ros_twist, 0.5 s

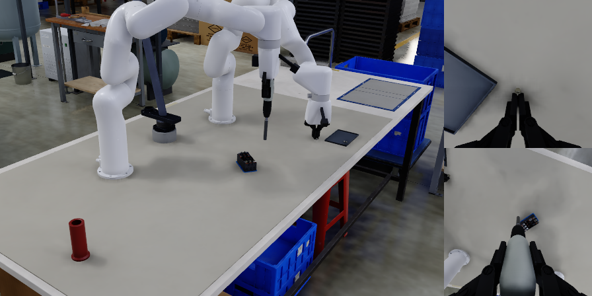R 445 56 289, 3 2 -100, 28 -96 -1, 36. L 499 396 25, 0 0 -100, -76 -65 0, 3. Camera 1234 -1352 788, -52 75 -41, 82 58 2

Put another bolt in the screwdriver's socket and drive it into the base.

right_twist: {linear: {x: 0.000, y: 0.000, z: 0.000}, angular: {x: 0.00, y: 0.00, z: 0.00}}
right_gripper: {position: 0.000}
left_twist: {linear: {x: -0.001, y: 0.002, z: 0.061}, angular: {x: 0.00, y: 0.00, z: 0.00}}
left_gripper: {position: 0.000}
